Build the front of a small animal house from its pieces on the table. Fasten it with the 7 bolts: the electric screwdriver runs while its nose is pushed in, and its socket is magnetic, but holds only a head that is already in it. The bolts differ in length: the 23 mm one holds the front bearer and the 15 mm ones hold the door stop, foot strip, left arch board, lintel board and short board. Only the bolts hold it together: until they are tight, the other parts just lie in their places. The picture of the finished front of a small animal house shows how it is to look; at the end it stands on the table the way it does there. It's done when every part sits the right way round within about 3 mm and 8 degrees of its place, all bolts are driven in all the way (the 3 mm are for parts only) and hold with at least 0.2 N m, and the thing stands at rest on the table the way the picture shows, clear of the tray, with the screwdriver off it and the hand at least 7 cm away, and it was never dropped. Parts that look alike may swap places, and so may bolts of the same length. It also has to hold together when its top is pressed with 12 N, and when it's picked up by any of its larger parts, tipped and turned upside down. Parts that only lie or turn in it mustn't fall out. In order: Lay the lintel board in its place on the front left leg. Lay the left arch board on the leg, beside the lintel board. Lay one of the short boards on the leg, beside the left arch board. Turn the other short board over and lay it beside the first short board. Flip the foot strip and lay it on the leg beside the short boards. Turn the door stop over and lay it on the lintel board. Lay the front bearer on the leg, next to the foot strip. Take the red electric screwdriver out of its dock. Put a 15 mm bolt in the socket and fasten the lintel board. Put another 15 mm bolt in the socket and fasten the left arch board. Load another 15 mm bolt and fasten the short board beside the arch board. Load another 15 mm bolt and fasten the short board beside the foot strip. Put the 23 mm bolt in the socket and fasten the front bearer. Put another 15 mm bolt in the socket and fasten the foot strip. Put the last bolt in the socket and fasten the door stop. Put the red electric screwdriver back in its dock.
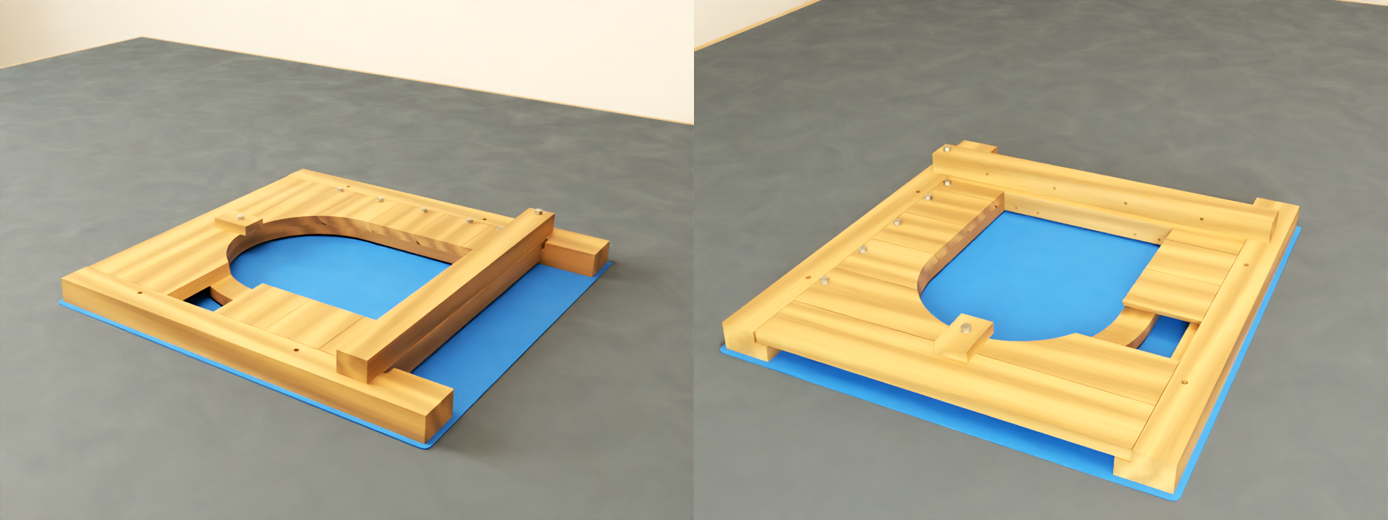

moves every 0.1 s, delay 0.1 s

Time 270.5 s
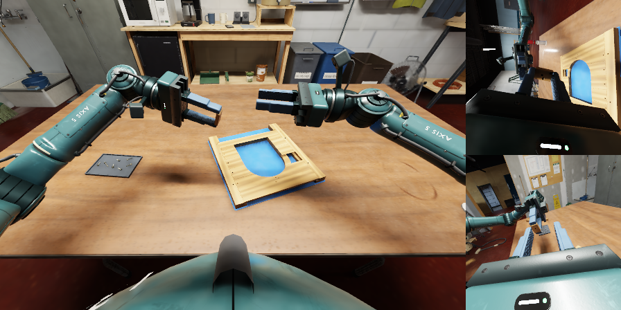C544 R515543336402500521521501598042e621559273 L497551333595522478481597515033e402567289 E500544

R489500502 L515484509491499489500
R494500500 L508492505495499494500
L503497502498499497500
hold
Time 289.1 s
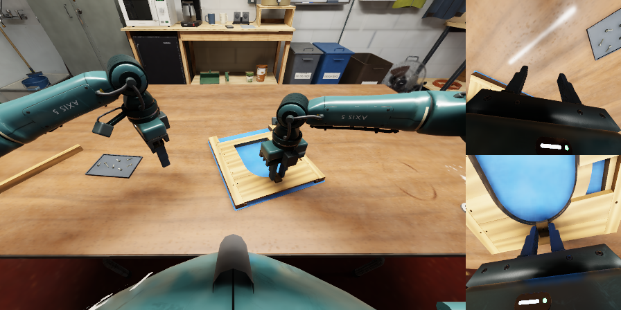C544 R535602328500600498595500533022e601532296 L453584330499600501436499577060e393545288 E500544

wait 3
Re503517500
Le500502500
Re501506500
R500500500499500500514
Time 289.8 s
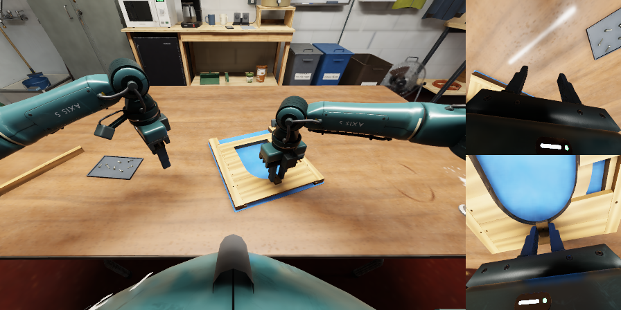C544 R535603328500600498595501533022e601538296 L453585330499600501436499577060e393546288 E500544

R500500500500500500509
hold
hold
hold
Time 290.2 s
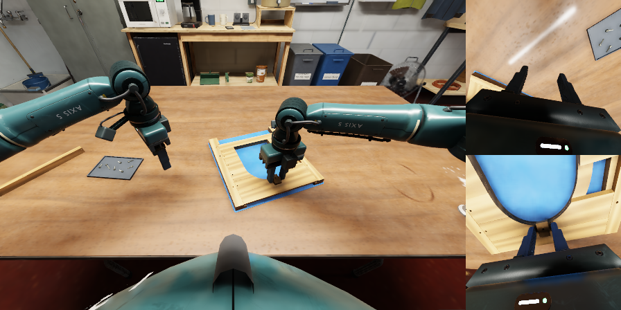C544 R535604328500600498595500533031e601538296 L453587330499600500437499577060e393546288 E500544

hold
R500500500
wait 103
R500499500
R500496500
R500491500
R500485500
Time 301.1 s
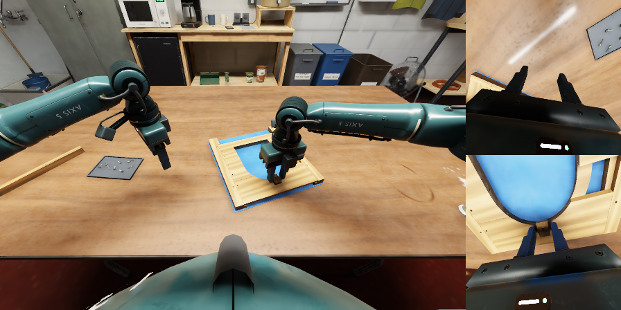C544 R535603328500600498595500533031e601538296 L453587330499600501436499577060e393546288 E500544

R500479500
R500475499
R500474499
R500477500
